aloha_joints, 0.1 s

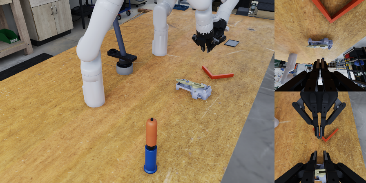R joints 36 29 -2 95 -35 42 -104, 431 106 208, 0 50 -87, 100 0 0, 16. L joints -2 29 16 117 -58 69 -34, 429 189 187, 0 -74 -67, 100 1 -2, 3. Camera 751 -1003 692, -46 69 -56, 84 55 -1
[-0.029, 0.512, 0.284, 2.051, -1.020, 1.209, -0.594, 0.04, 0.632, 0.513, -0.027, 1.654, -0.605, 0.735, -1.819, 0.19]

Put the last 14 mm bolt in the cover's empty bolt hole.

[-0.003, 0.532, 0.252, 2.068, -1.080, 1.175, -0.562, 0.00, 0.631, 0.513, -0.027, 1.654, -0.605, 0.735, -1.819, 0.19]
